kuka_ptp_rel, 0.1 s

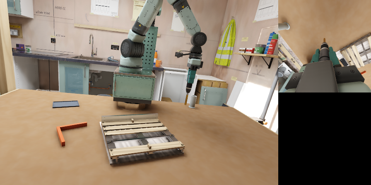R joints -39 23 28 123 -17 37 -3, 176 312 1005, 0 0 -100, 99 -14 0, 31. Camera 1062 -43 1160, -96 8 -27, 5 99 11

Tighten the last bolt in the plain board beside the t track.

PTP_REL {A1 3.38, A2 -0.13, A3 -0.38, A4 0.69, A5 0.05, A6 -0.67, A7 -3.65}
GRIP(0.0)
